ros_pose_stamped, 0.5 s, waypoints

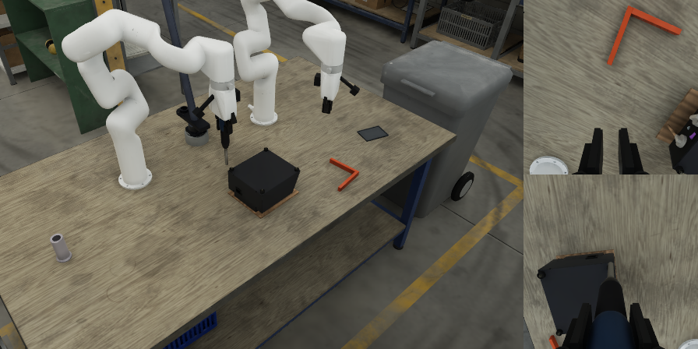R 360 -111 312, 1 -1 -100, -100 7 -1, 34. L 440 308 259, 2 -1 -100, 49 -87 1, 14. Camera 1377 -847 1172, -57 50 -65, 66 75 1
right_pose: {position: {x: 0.3596, y: -0.1114, z: 0.3122}, orientation: {x: -0.682, y: 0.731, z: -0.007, w: 0.002}}
right_gripper: {position: 0.0340}
left_pose: {position: {x: 0.4402, y: 0.3076, z: 0.2594}, orientation: {x: 0.968, y: 0.251, z: 0.008, w: 0.005}}
left_gripper: {position: 0.0140}

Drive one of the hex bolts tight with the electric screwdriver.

right_pose: {position: {x: 0.3646, y: -0.0859, z: 0.3133}, orientation: {x: -0.708, y: 0.706, z: -0.007, w: 0.001}}
right_gripper: {position: 0.0000}
left_pose: {position: {x: 0.4402, y: 0.3075, z: 0.2592}, orientation: {x: 0.968, y: 0.251, z: 0.008, w: 0.005}}
